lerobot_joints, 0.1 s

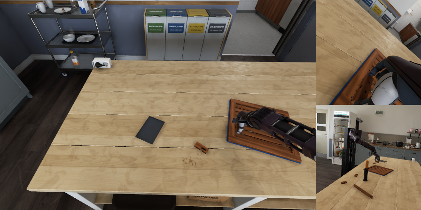R joints 72 39 -99 68 54 -37 51, 626 -220 847, -1 0 -100, 100 1 -1, 33, tips 13 8 104, 13 70 105, 5 38 52, -9 36 47, -18 35 43. Torso joints 710. Base. Head 16 47. Camera 128 20 1431, 65 19 -73, 28 -96 0
{"j1.pos": 71.8, "j2.pos": 38.9, "j3.pos": -99.1, "j4.pos": 68.2, "j5.pos": 53.6, "j6.pos": -37.4, "j7.pos": 51.1, "grip.pos": 41, "thumb_x.pos": 12.6, "thumb_y.pos": 8.1, "thumb_z.pos": 104.4, "index_x.pos": 12.5, "index_y.pos": 69.6, "index_z.pos": 105.3, "middle_x.pos": 5.1, "middle_y.pos": 37.7, "middle_z.pos": 52.4, "ring_x.pos": -8.9, "ring_y.pos": 36.0, "ring_z.pos": 47.0, "little_x.pos": -18.4, "little_y.pos": 35.1, "little_z.pos": 43.0, "t1.pos": 710.5, "forward.pos": 0.0, "left.pos": 0.0, "turn_left.pos": 0.0, "pan.pos": 16.4, "tilt.pos": 47.0}

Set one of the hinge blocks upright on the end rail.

{"j1.pos": 69.6, "j2.pos": 35.9, "j3.pos": -99.6, "j4.pos": 61.7, "j5.pos": 52.0, "j6.pos": -35.4, "j7.pos": 54.0, "grip.pos": 22, "thumb_x.pos": 13.8, "thumb_y.pos": 24.2, "thumb_z.pos": 102.5, "index_x.pos": 13.8, "index_y.pos": 54.0, "index_z.pos": 103.3, "middle_x.pos": 5.2, "middle_y.pos": 37.3, "middle_z.pos": 52.9, "ring_x.pos": -9.1, "ring_y.pos": 36.2, "ring_z.pos": 46.7, "little_x.pos": -17.9, "little_y.pos": 34.3, "little_z.pos": 43.1, "t1.pos": 713.0, "forward.pos": 0.2, "left.pos": -0.1, "turn_left.pos": 0.0, "pan.pos": 16.4, "tilt.pos": 47.0}
